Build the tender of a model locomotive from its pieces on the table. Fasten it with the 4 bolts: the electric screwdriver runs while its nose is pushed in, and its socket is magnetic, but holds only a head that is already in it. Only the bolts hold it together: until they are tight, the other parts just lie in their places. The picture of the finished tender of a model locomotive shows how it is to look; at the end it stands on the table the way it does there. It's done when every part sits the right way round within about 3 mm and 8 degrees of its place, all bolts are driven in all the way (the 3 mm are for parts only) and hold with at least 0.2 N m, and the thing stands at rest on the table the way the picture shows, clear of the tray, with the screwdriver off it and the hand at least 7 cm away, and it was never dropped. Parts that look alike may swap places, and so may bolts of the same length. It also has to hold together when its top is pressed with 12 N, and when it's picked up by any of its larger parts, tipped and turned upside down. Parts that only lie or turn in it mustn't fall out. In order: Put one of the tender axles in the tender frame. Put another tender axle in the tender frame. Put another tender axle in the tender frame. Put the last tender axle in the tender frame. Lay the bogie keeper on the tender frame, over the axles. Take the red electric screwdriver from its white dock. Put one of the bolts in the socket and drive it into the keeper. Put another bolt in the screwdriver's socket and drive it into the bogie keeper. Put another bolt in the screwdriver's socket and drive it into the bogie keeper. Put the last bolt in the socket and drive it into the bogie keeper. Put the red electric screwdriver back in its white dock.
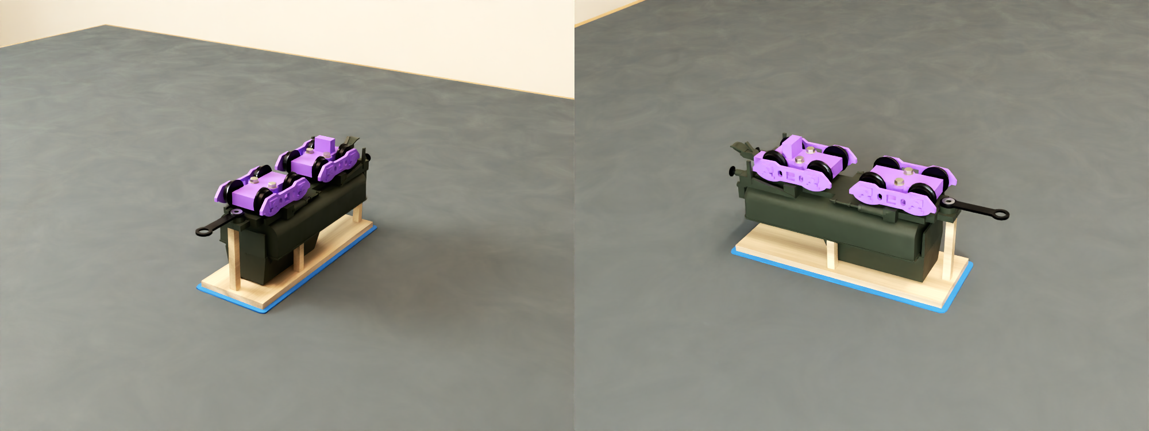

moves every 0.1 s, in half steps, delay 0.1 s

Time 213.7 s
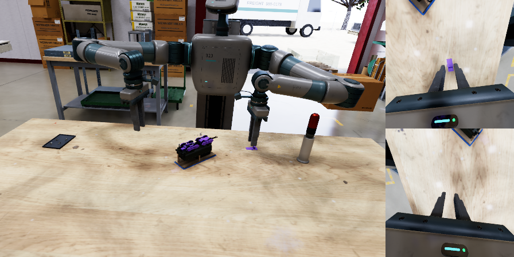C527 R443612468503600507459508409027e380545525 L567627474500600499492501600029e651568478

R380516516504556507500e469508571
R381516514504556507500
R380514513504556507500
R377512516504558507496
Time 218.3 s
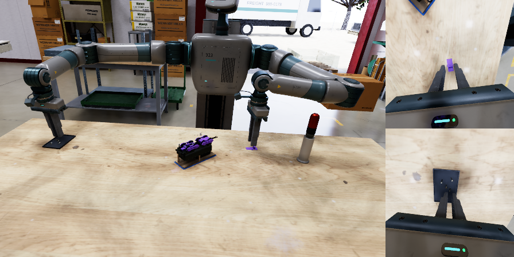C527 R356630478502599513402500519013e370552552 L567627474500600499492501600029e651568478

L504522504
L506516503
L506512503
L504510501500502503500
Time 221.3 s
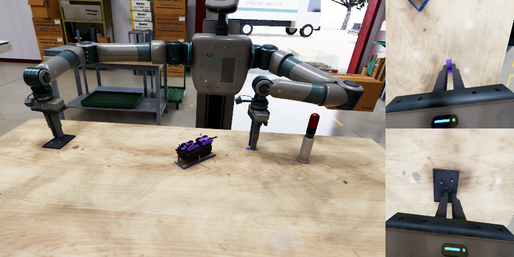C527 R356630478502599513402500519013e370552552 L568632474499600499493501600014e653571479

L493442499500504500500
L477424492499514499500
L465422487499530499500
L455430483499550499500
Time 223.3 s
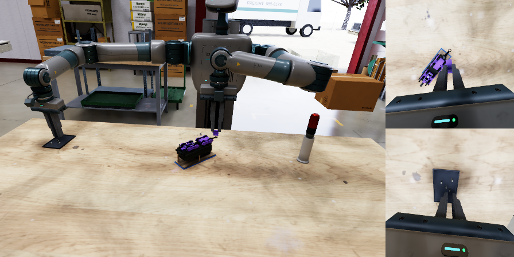C527 R356630478502599513402500519013e370551553 L523605454501600499599499487014e604549461

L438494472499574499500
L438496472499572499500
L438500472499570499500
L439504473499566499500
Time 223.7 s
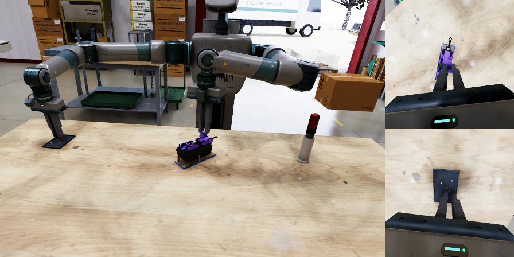C527 R356630478502599513402500519013e370551553 L511605449502600498583497445014e592549460

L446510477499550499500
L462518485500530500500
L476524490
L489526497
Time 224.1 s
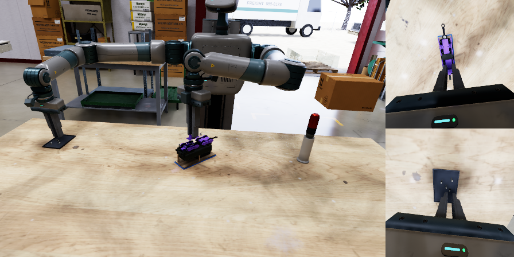C527 R356630478502599513402500519013e370551553 L502607445503600498565497424014e584550461

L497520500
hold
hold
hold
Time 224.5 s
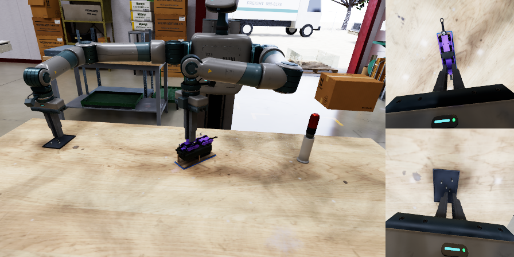C527 R356630478502599513402500519013e370551553 L501610444502600497565497424014e584552461

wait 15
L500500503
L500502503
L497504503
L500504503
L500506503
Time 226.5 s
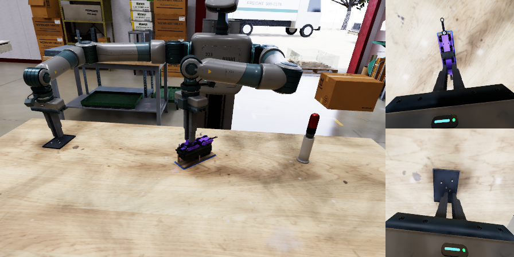C527 R356630478502599513402500519013e370551553 L501611444502600498565497424014e583552461

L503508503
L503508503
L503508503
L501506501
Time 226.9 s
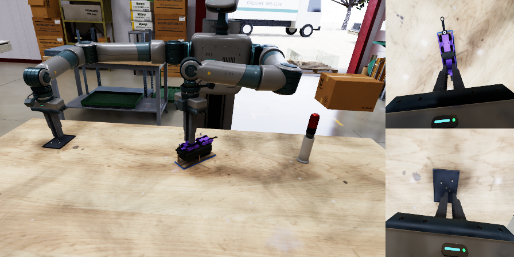C527 R356630478502599513402500519013e370551553 L501613444502600498565497424014e583553461

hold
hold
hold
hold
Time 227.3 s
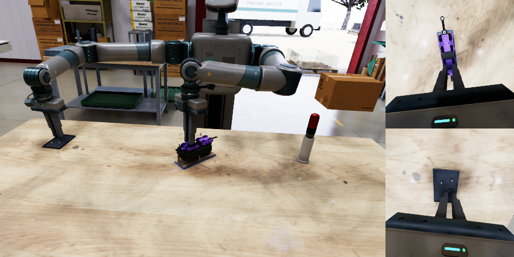C527 R356630478502599513402500519013e370551552 L501613444502600497565497424014e583553461

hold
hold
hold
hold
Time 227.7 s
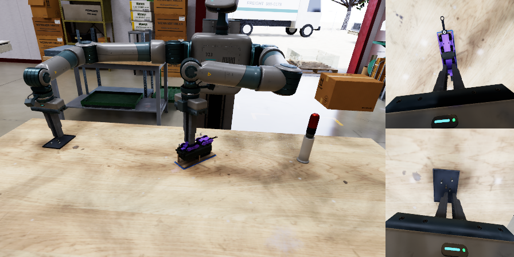C527 R356630478502599513402500519013e370551552 L501613444502600498565497424014e583553461

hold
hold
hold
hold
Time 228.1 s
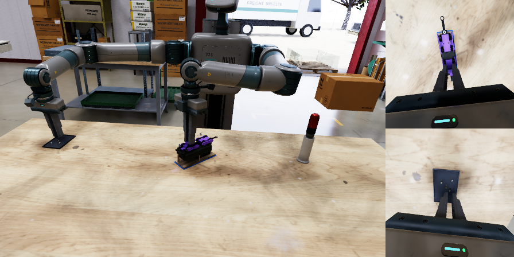C527 R356630478502599513402500519013e370551552 L501613444502600498565497424014e583553461

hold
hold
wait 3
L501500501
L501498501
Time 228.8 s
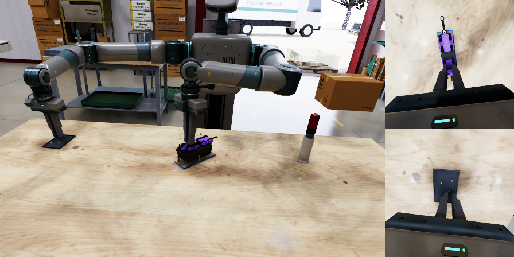C527 R356630478502599513402500519013e370551552 L501613444502600498565497424014e583553461

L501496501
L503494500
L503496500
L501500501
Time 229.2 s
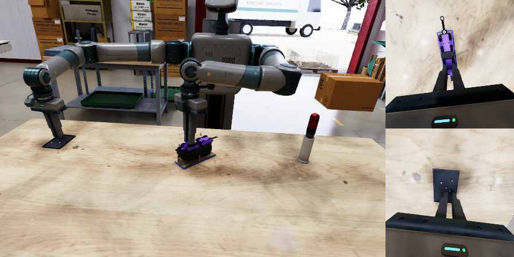C527 R356630478502599513402500519013e370551553 L501613444502600498565497424014e583553461

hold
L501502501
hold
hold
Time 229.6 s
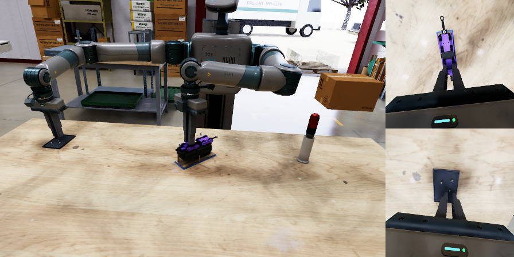C527 R356630478502599513402500519013e370551553 L501613444502600498565497424014e583553461

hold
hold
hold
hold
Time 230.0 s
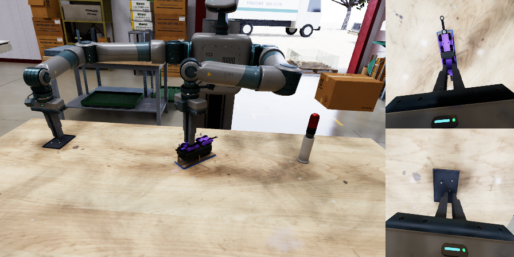C527 R356630478502599513402500519013e370551553 L501613444502600498565497424014e583553461

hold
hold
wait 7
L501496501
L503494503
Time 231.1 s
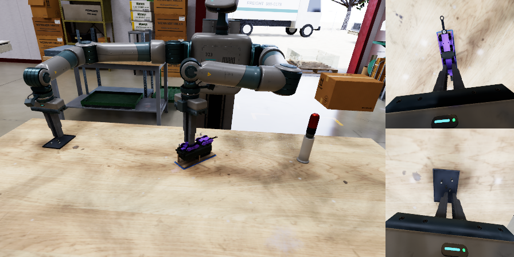C527 R356630478502599513402500519013e370551552 L501613444502600498565497424014e583553461

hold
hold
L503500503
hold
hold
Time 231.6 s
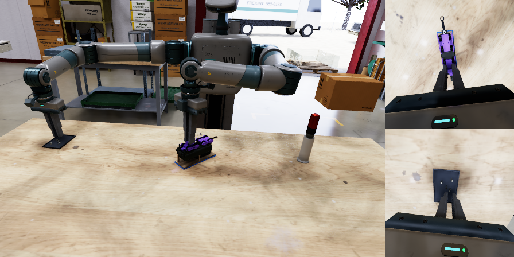C527 R356630478502599513402500519013e370551553 L501613444502600498565497424014e583553461

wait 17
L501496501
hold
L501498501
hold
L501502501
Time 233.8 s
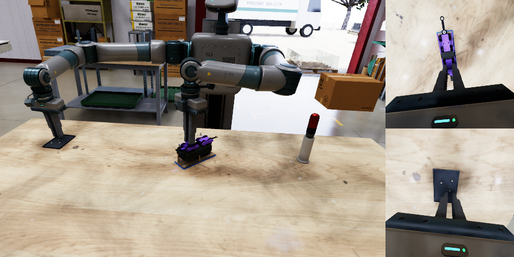C527 R356630478502599513402500519013e370551553 L501613444502600498565497424014e583553461

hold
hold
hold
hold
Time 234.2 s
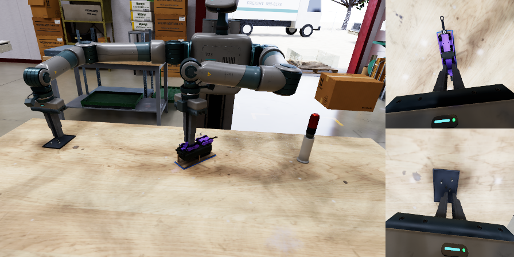C527 R356630478502599513402500519013e370551553 L501613444502600498565497424014e583553461

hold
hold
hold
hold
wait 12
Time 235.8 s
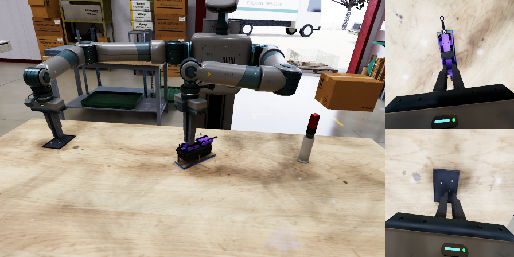C527 R356630478502599513402500519013e370551553 L501613444502600498565497424014e583553461

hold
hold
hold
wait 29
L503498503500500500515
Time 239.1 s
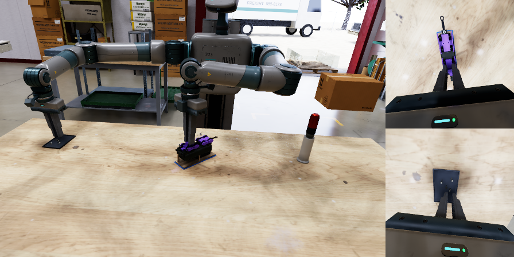C527 R356630478502599513402500519013e370551553 L501613444502600498565497424014e583553461

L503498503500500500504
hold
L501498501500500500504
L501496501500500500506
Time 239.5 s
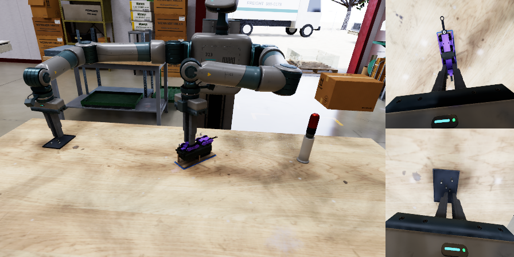C527 R356630478502599513402500519013e370551553 L501613444502600498565497424018e583553461

L501492501
L504482501
L510464501
L525450503499498501500
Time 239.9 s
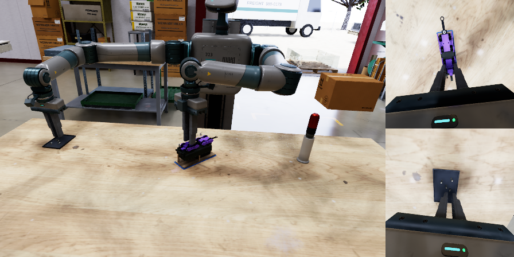C527 R356630478502599513402500519013e370551553 L501612444502600498565497424024e583552461

L557442508499492501500
L586444513500486500506
L608448514500482500500e599452500
L617456512501478501503e610446505
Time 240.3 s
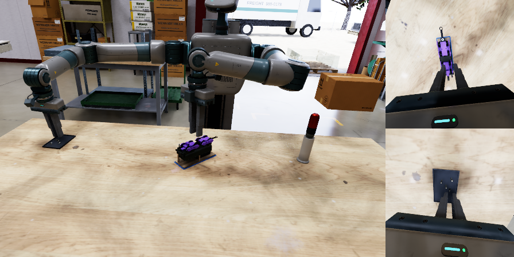C527 R356630478503599513402500519013e370552553 L511602445502600497569497427030e596547460

L622460514501476501500
L623462515503476500503
L623462512503476500500
L623462510503476500504
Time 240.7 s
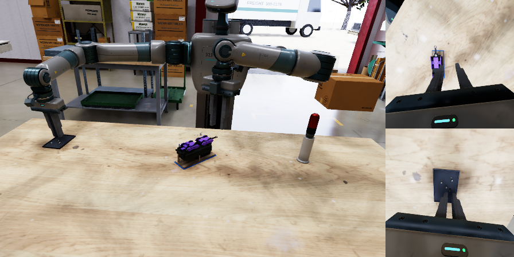C527 R356630478502599513402500519013e370552553 L532595447501600497578497437037e617540463

L620462507503476500500e606482529
L620464510503476500503e605468537
L617464510501476499500e603454546
L619466511501478499504
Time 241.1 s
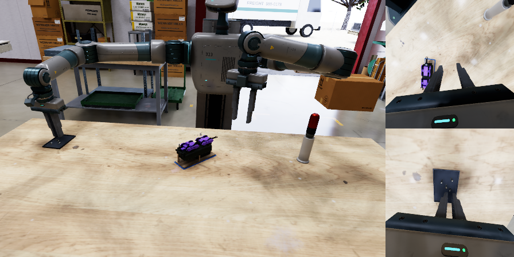C527 R356630478502599513402500519013e370551552 L552589449501600498586499449044e636535470

L619464511503478500500e599474554
L620460510501476501503
L623460510501476501500
L623462512501476499503
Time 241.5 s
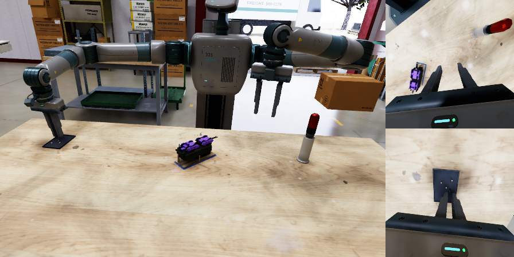C527 R356630478502599513402500519013e370551552 L573583450500600499593499462051e654531480

L622462514501478499500
L620464515501478499504e579486571
L620470518503476500500e579476579
L617476518503476500500
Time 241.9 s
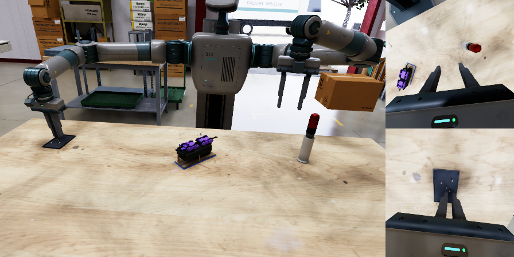C527 R356630478502599513402500519013e370551552 L594576453500600500597500475058e669529493

L612484515501478501500
L596500511500484500500
L569520507
L540532506500496497506e521516524
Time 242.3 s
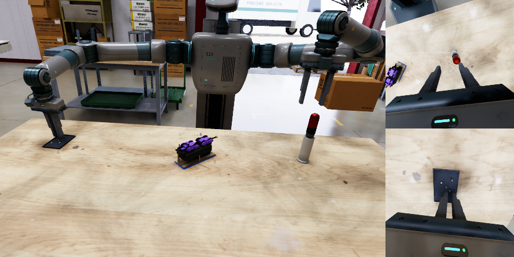C527 R357630478502599513402500519013e370551552 L613574455499600500599501487058e680531504

L518526504
hold
L501500501500500500497
L501500501
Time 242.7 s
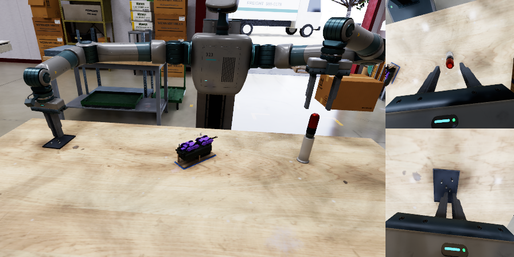C527 R356630478502599513402500519013e370552552 L616579455500600500599500488063e681532506

hold
hold
hold
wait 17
L501518501
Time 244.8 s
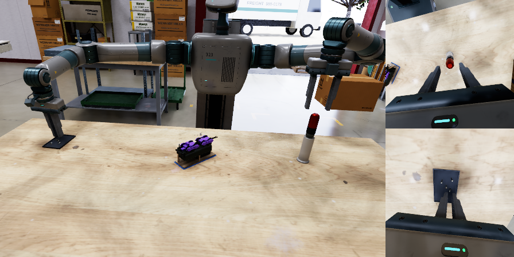C527 R356630478502599513402500519013e370552552 L616579455500600501599500488061e681532506

L503546500500500500496
L504574501
L503588503500502503497
L504582504
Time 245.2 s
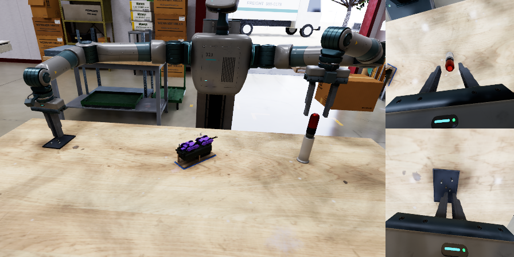C527 R356630478502599513402500519013e370552552 L616589455500600501599500488053e682537506

L504568504499500501500
L503550503e503516503
L501538501
L501526501
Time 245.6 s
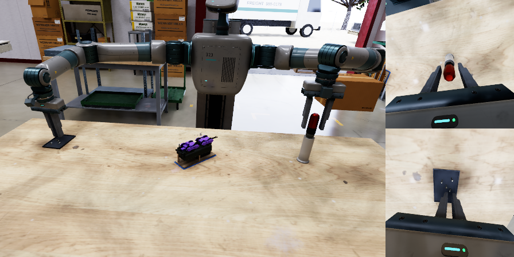C527 R357630478502599513402500519013e370552552 L617600455500600501599500488053e683541507

L501512501500500500503
hold
L501498501500500500460
L501498501500500500460
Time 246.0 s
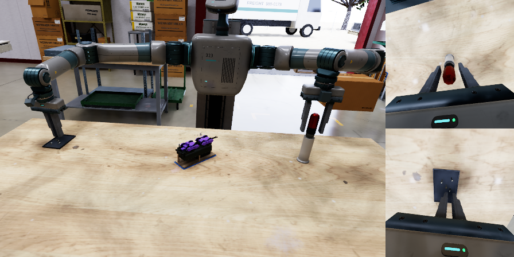C527 R356630478502599513402500519013e370552552 L617602455500600501599500488048e683542507

L500498500500500500460
L504500499500500500490
L503500497500500500490
L503500497499500501490
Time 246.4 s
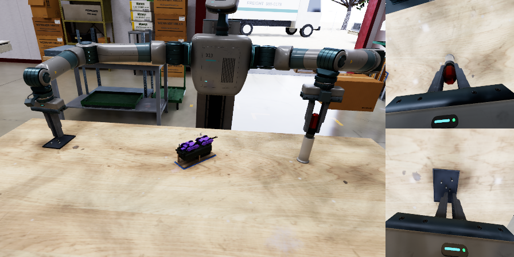C527 R356630478502599513402500519013e370552552 L616602455499600501599501488030e683542507

hold
L503500500497500500500
hold
hold
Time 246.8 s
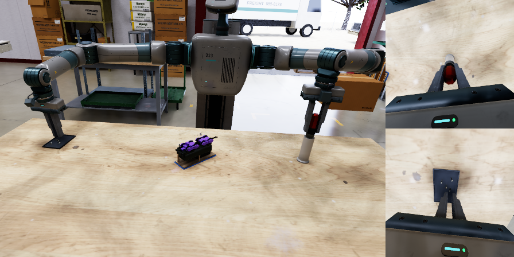C527 R356630478502599513402500519013e370552552 L616602455499600501599501488030e683542507

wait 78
R501502501500504500500
R501506501500508500500
R503508500500510500500
R504506499500510500500
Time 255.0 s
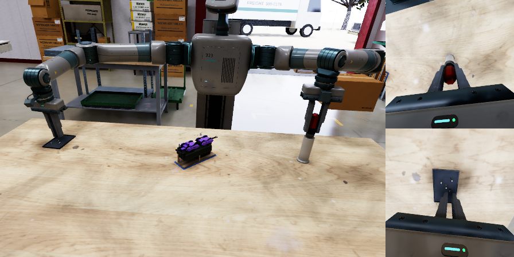C527 R356631478503599513402500522013e370553552 L616602455499600501599501488030e683542507

R506506500
R504504501
R504504501
R501502501
